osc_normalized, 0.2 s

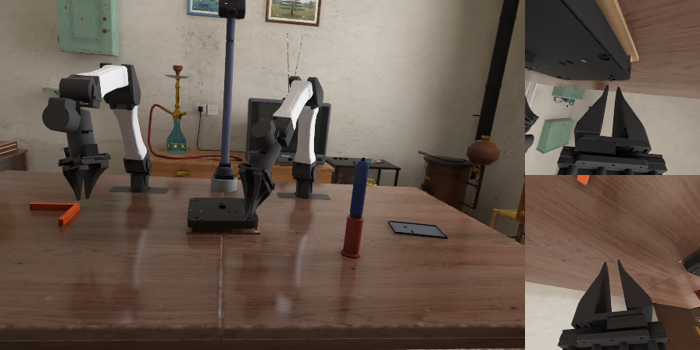R 472 -344 104, 22 19 -96, -68 74 -1, 18. L 425 71 64, 61 -39 -69, 53 85 -1, 14. Camera 1360 -9 386, -97 11 -23, 10 99 7

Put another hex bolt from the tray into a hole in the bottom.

[0.000, 0.000, 0.000, 0.000, 0.000, 0.000, 0.52, 0.044, 0.138, 0.071, -0.001, 0.025, 0.091, 0.62]
